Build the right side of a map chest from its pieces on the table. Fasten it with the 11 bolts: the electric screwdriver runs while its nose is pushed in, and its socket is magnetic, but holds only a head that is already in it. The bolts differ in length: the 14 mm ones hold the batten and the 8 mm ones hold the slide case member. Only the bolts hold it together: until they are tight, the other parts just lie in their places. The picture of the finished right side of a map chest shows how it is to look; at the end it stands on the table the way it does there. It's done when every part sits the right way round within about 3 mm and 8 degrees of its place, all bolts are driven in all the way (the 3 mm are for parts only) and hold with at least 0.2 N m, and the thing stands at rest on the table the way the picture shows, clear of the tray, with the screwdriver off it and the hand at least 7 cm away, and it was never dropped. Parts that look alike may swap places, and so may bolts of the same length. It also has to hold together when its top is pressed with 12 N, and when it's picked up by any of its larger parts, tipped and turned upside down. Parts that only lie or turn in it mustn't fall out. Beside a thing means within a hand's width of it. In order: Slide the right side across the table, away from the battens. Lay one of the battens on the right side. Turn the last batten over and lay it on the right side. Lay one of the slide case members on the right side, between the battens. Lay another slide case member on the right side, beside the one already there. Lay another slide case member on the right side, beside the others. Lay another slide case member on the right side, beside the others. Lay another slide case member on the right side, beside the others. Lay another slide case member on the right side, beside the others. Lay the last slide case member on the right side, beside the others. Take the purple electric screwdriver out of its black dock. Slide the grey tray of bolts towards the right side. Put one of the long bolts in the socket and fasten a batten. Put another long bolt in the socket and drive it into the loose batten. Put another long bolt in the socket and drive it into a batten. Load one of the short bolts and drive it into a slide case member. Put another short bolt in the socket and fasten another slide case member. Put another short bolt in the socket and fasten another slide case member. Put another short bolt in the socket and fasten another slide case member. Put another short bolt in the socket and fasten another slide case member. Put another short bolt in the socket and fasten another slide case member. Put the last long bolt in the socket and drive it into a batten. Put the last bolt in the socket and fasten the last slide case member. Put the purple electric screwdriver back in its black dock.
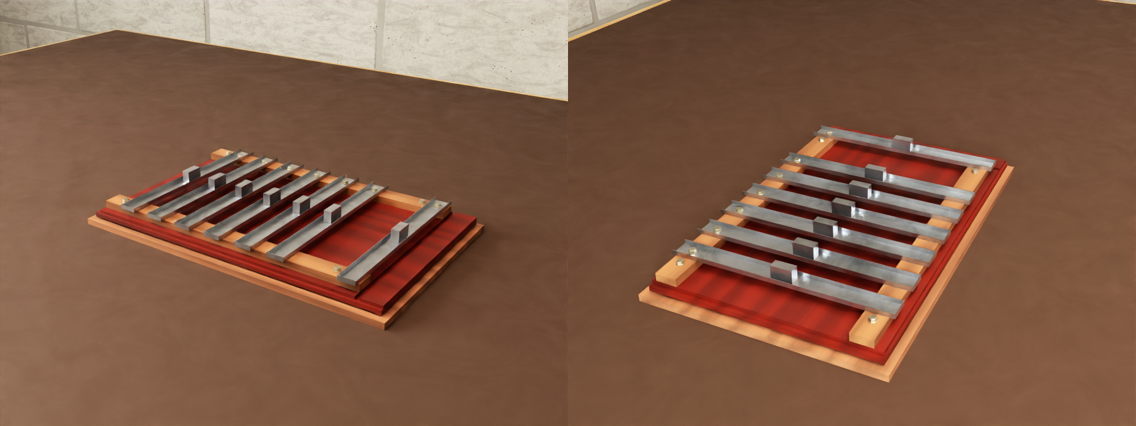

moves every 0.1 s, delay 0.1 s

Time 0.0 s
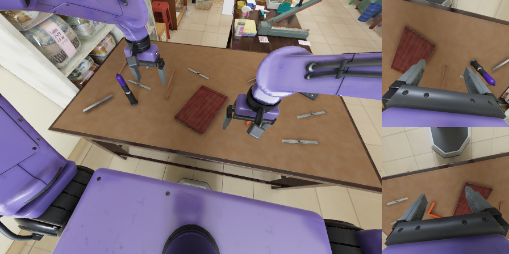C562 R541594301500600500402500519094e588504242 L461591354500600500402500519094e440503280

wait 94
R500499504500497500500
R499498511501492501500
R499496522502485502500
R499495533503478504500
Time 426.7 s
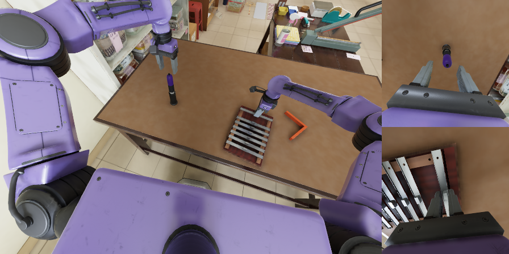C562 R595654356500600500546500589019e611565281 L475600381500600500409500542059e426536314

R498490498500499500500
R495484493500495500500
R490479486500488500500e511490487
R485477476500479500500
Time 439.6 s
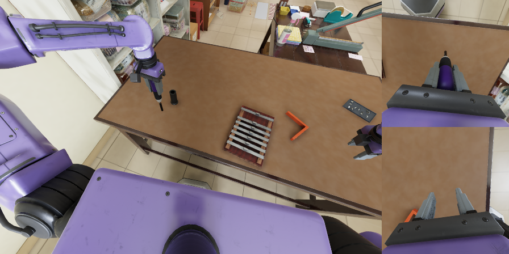C562 R669629293534594494482500402050e632575214 L464603351499600500409499541031e402530298

R489499524500496500500 L481499495500496500500e484506491 B500500532
R487499526500495500500 L480499494500496500500 B500500539
R487500526500495500500 L479499494500495500500 B500500546
R487500525500496500500 L480499494500496500500 B500500552
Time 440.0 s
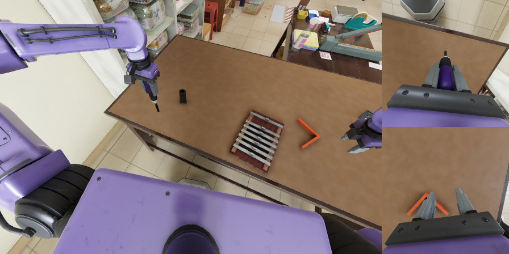C562 R666629300534594495486500401050e634572217 L458603349500600500407500537031e398532297

R487500524500496500500 L481499493500496500500 B500500559
R488499523500496500500 L483499493500496500500 B500500564
R488499522501496500500e500496517 L483499493500496500500 B500500570
R489499520501496500500 L484499493500496500500 B500500574
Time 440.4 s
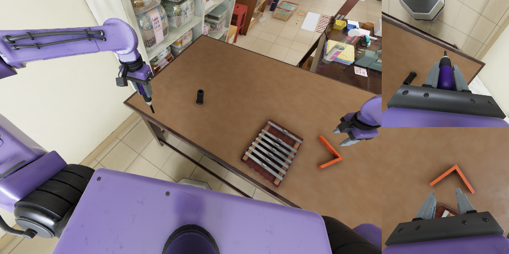C562 R662629308534594497491500400050e634568223 L452603347500600500406500533031e394534294

R489499518501496500500 L485499494500497500500 B500500579
R490499516 L487499494500497500500 B500500582
R491499514500497500500 L489499495 B500500585
R493500512 L490499496500498500500 B500500587
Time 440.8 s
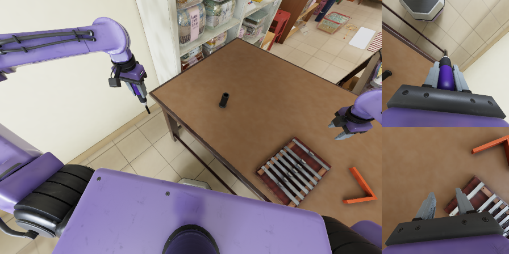C562 R659628314534594498495500400050e634566227 L448602346500600500404500530031e390535291

R494500510500498500500 L492498496500498500500 B500500589
R495500508 L494499497 B500500590
R496500506 L496499497 B500500590
L497499498 B500500589
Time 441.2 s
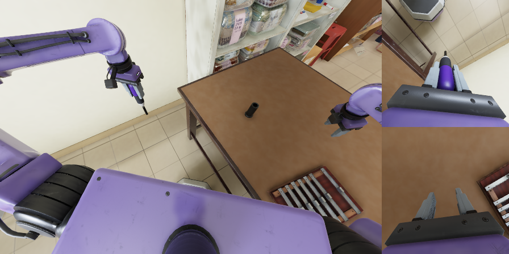C562 R657628318534594499497500400050e634564231 L445602345500600500404500528031e388536289

B500500588
R501499498 L501498500 B500500587
R502499496 L503498500 B500500584
R503499494 L505499501 B500500581
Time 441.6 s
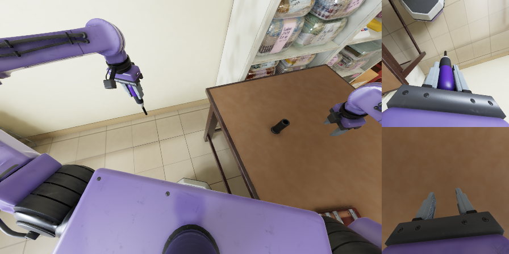C562 R657628318534594499497500400050e634564232 L445602344500600500404500528031e387537288

R505500491500501500500 L507499502500501500500 B500500577
R506500489500502500500 L508499503500502500500 B500500573
R508500486500503500500 L510498504500503500500 B500500567
R509500484500503500500 L512499504500503500500 B500500561
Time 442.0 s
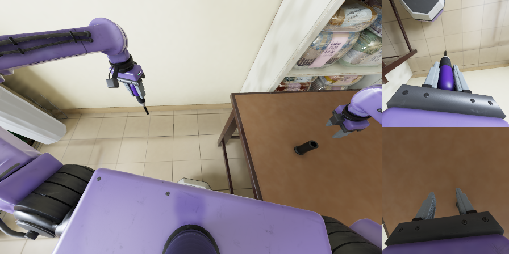C562 R658628316534594498496500400050e634565231 L447602345500600500404500529031e389535289

R510500482500503500500 L514499505500503500500 B500500555
R511500481500503500500 L515499505500503500500 B500500549
R512500479500503500500 L516499505500503500500 B500500543
R512500478500504500500 L517498506501504500500 B500500536
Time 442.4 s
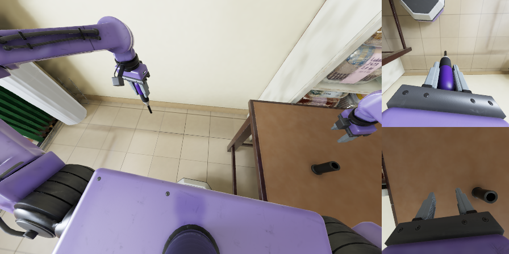C562 R661628310534594497492500400050e634567227 L451602347500600500405500532031e392533291

R512500476500504500500 L518498506501504500500 B500500528
R512500475500505500500 L519498506500505500500e513496514 B500500520
R513501473500505500500 L520499506500504500500 B500500512
R513501472500505500500 L521499506500505500500
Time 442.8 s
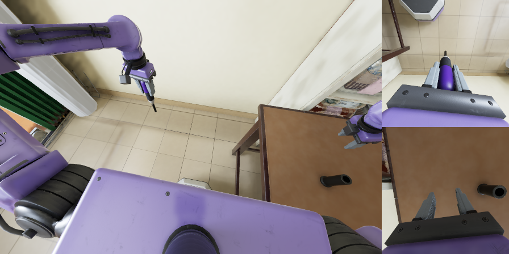C562 R665628303534594496488500401050e634570222 L457602349500600500407500537031e395532293

R512501473500504500500 L520500505500504500500
R510500477500504500500 L517499504500504500500
R507499484e498503488 L512498503
R504499490 L507499502
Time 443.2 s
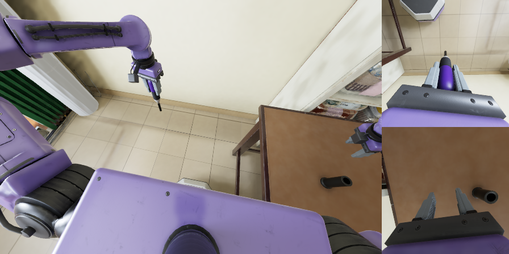C562 R669629294534594495483500401050e633574216 L463603351499600500409499541031e400531297

hold
hold
hold
hold
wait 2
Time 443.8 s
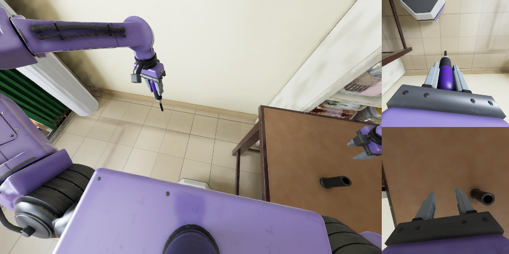C562 R670629293534594494482500402050e633575214 L464604351500600500409500541031e401531298

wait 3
B499500500
B496500500
B490500500
B483500500
B476500499
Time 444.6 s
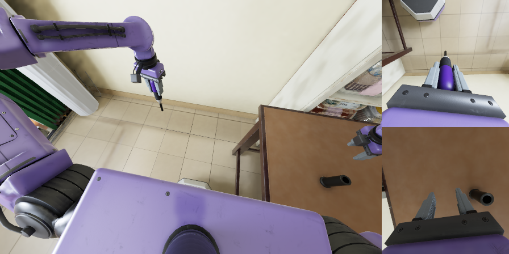C562 R670629292534594494482500402050e633575213 L464604351499600500409500541031e401531297

R500499497 B470500499
R500499497 L501498498 B464500499
B458500499
R500499498 B453500499
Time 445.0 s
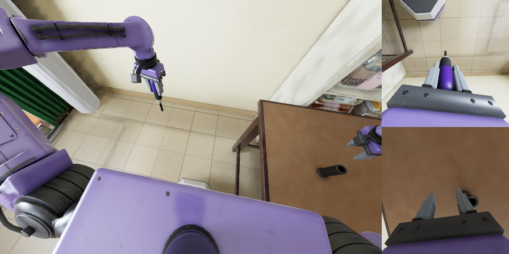C562 R670629292534594494482500402050e633575214 L464604351499600500409500541031e401531298

B448500498
B443500498
R500500498 B438500498
B434500498
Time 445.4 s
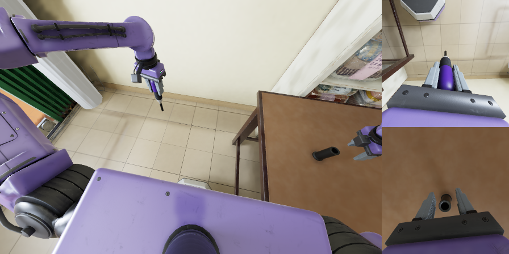C562 R670629292534594494482500402050e633575213 L464604351499600500409500541031e401530298

L500498499 B431500498
B428500498
R500499499 B426500498
B424500498
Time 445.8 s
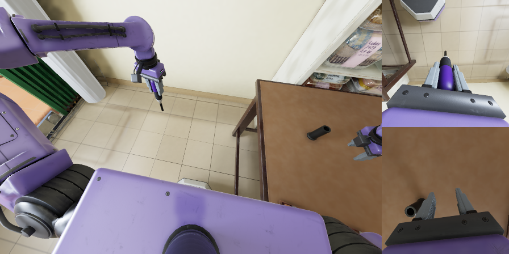C562 R670629292534594494482500402050e633575213 L464604351500600500409500541031e402530298

B422500498
B421500498
L500499499 B421500498
R500500499 B422500498
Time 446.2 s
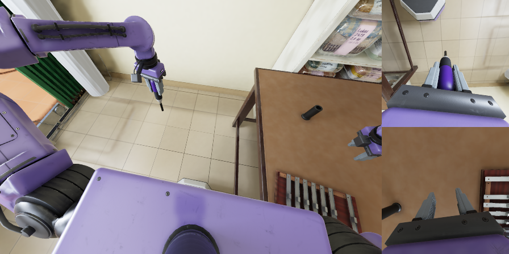C562 R670629292534594494482500402050e633575213 L464604351499600500409500541031e402530298

B423500498
B424500497
B426500497
B428500498
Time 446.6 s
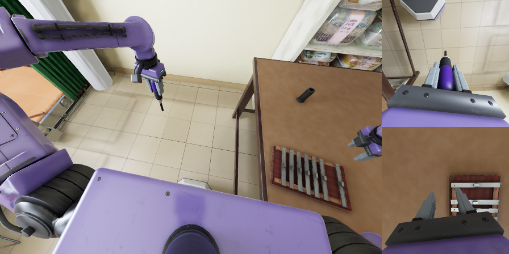C562 R670629292534594494482500402050e633575213 L464604351500600500409500541031e402530298

B431500498
R500500501 B435500498
B439500498
B443500499
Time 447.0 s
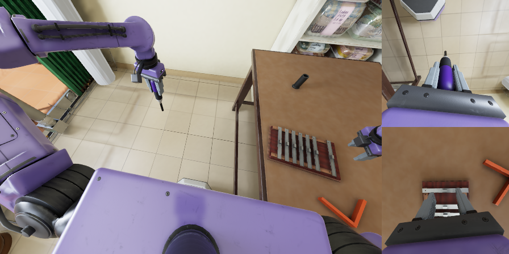C562 R670629292534594494482500402050e633575214 L464604352500600500409499541031e402531299

B448500499
R500500501 B453500499
B458500499
L499500501 B464500499
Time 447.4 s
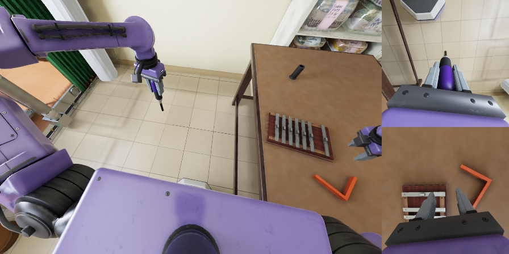C562 R670629292534594494482500402050e633575214 L464603352500600500409499541031e402531299

B471500499
B477500499
R499500502 B483500499
B489500500
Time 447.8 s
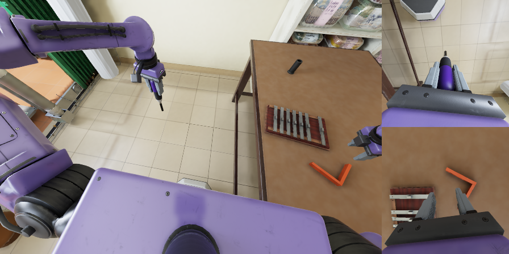C562 R670629292534594494482500402050e633575214 L464604352500600500409500541031e402531299

R499500502 B496500499
R501501499 L502499502 B499500492
R505501490500502500500 L509499504500502500500 B501500479
R511501474500505500500 L520499505500504500500 B500500462
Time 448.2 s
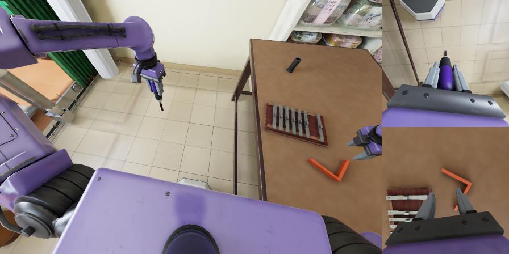C562 R670629293534594494482500402050e633575214 L464604351500600500409500541031e402531298

R516500458500507500500 L531498505500507500500 B500500448
R518501450500508500500 L537498505500508500500 B500500436
R517500451500508500500 L537498505501508500500 B500500429
R513500458500507500500 L531499505501507500500e523500514 B500500424
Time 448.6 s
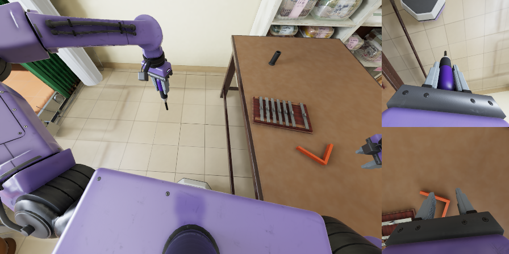C562 R673629282533594492476500403050e630579206 L472604353499600500412500547031e408529302

R509499468500505500500 L523499503501505500500 B500500422
R505499479500503500500 L514499501 B500500424
R502500491 L506499500 B500500430
R498500504500499500500 L496499499 B500500439
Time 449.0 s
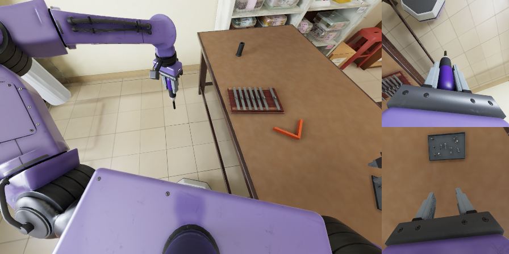C562 R677629270533594490470501405050e627584199 L480604355499600500415499552031e415529306

R494500517499498500500 L486499499500498500500 B500500449
R490499529499496500500 L477499497500496500500 B500500463
R487499539500494500500 L470499495499493500500 B500500479
R484499548500492500500 L464500493499492499500
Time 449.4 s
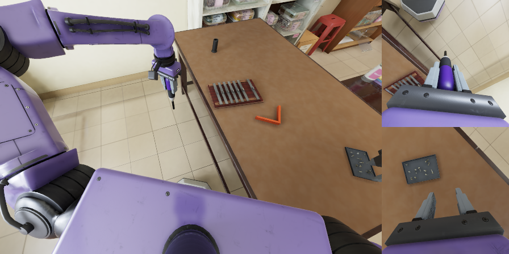C562 R676630274533594490471500404050e628582201 L478604354499600501414499551031e412529305

R482499549500492500500 L463500493499492500500e470505483
R484499541500493499500 L468500493500493500500
R488499528 L478499495
R495500515501497500500
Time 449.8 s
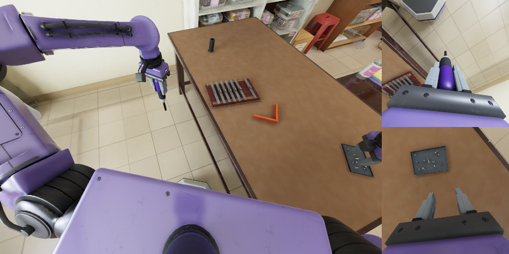C562 R671629289533594493479500402050e632576211 L467604352500600500410500543031e404530300

hold
hold
hold
hold
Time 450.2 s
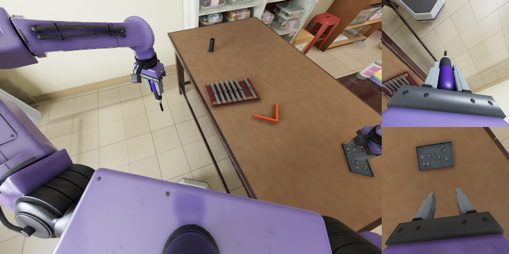C562 R670629293533594494482500402050e633575214 L464604351499600500409499542031e401531298

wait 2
L500499499
hold
L500499500
hold
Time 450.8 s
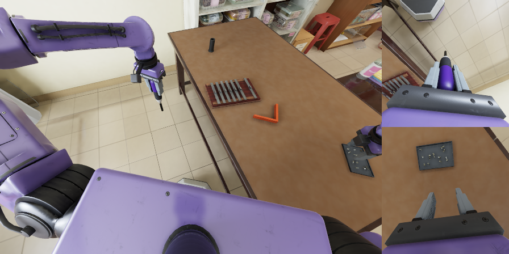C562 R670629293534594494482500402050e633575214 L464604351499600500409499542031e401531298

R501501499
R506505498500501500500
R513511497500502500500
R524521495500503500500
R534528493500505500500
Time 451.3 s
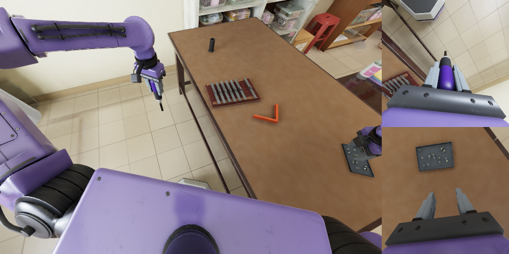C562 R671631292533594494481500402050e633575214 L464604351499600500409499542031e402531298

R542532491500505500500
R543531491500505500500
R536525493500504499500
R526517495501503499500
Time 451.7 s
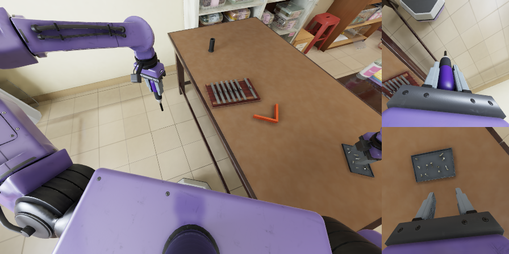C562 R683640290532594492476500403050e633573218 L464604351499600500409499542031e401531298

R515508498
hold
hold
hold
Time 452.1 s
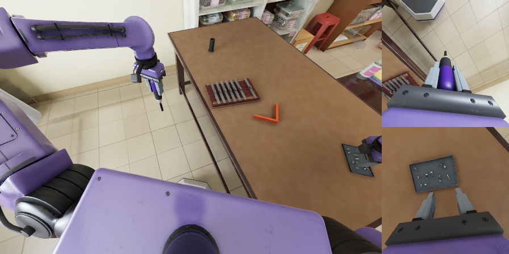C562 R690644289533594491473500404050e634572221 L464604351499600500409499542031e401531298

R500500500
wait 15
R500500499500500500504
R501501499
R503503499
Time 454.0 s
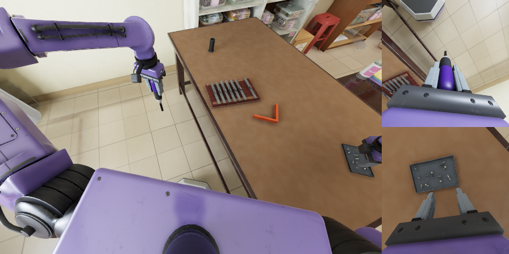C562 R690645289533594492473501404054e634572221 L464604351499600500409499542031e402531298

R506507499
R509512499
R513518498500499500500
R516523497
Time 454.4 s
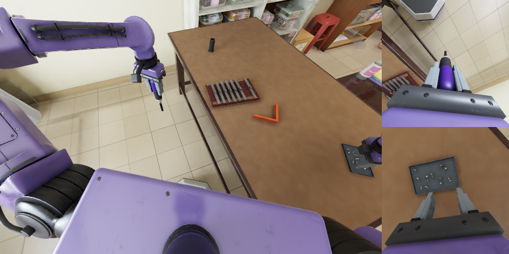C562 R692647289533594491473500404054e634572223 L464604351499600500409499542031e402531298

R518524496
R516523497500499500500
R512518498
R507514499
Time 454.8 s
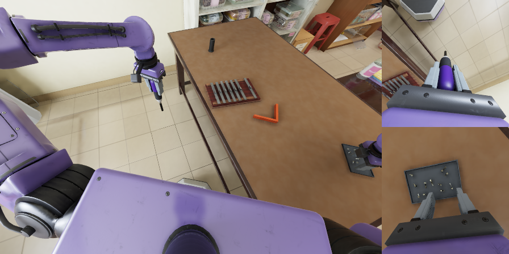C562 R697655288533594491474500403054e634571228 L464604351499600500409499542031e401531298

R504511499
R501508500
R500506500
R499504500
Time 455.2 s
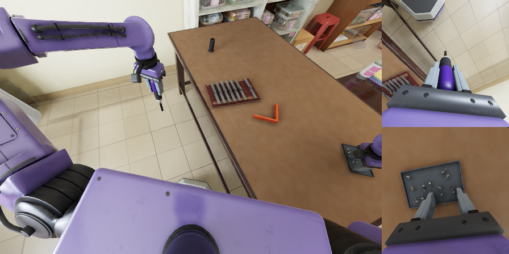C562 R698658287533594492475500403054e634571231 L464604351499600500409499542031e402531298

R499502500
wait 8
R499502500
hold
R498502500
R497502500
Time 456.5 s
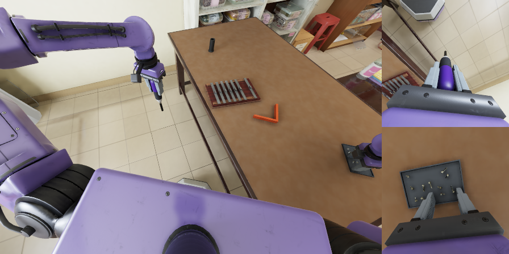C562 R698659288533594492475500403053e634571232 L464604351499600500409499542031e402531298

R495501500
R493501501
R489501502
R485502503
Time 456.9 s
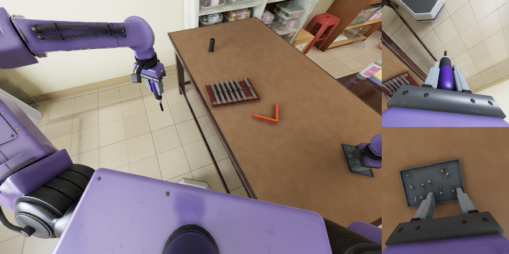C562 R697659288533594492475500403054e634571231 L464604351499600500409499542031e401531298

R479502503
R474503504
R471503505
R468503506 L499499500
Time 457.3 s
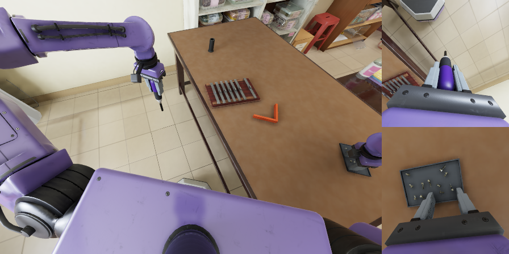C562 R693659289534594492474501403054e634571229 L464604352499600500409499542031e401531299

R465503505
R463503505 L500499500
R461503504
R460503505
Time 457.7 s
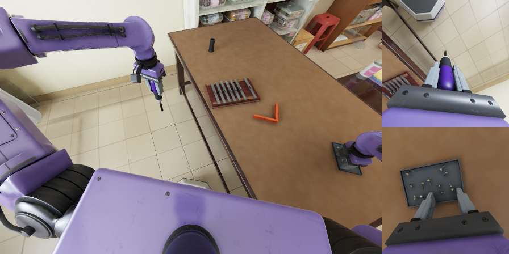C562 R684659290534594492474501403054e634572225 L464604351499600500409499542031e401531298

R460503506
R460503507
R460503507
R460502507
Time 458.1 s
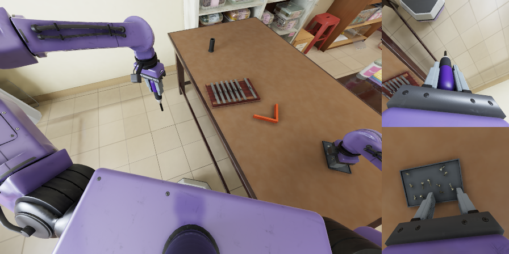C562 R672659292534594492474501403054e634573222 L464604351499600500409499542031e401531298

R460502507
R460502506
R459502506
R459502505
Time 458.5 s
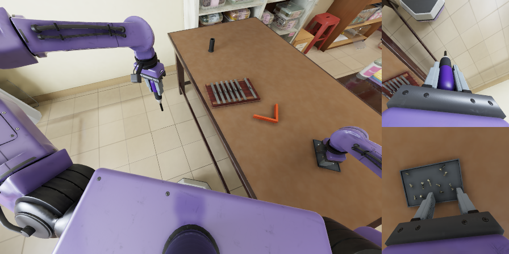C562 R660659294534594492474501403054e634573222 L464604351499600500409499542031e401531298

R459502506
R459502506
R458503507
R458503507
